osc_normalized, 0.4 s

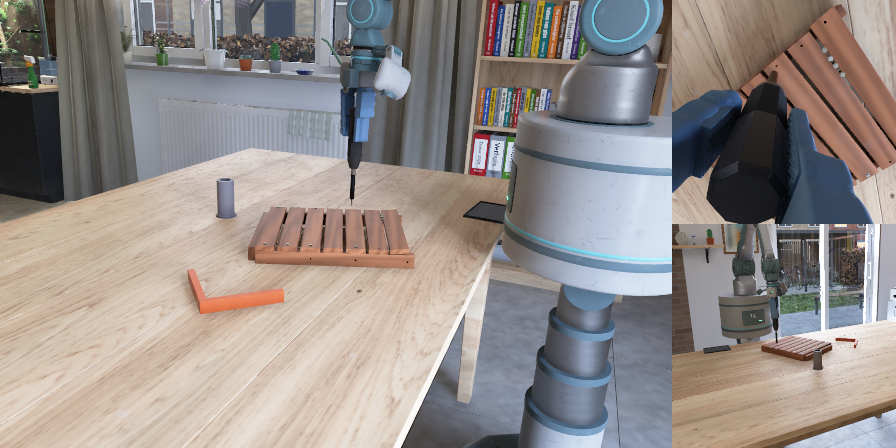R 491 7 206, 3 4 -100, -84 55 0, 29. Base. Camera 65 1122 405, 37 -87 -32, -92 -40 3

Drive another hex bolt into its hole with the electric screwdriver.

[-0.025, -0.019, -0.046, 0.000, 0.000, 0.000, 1.00, 0.000, 0.000, 0.000]
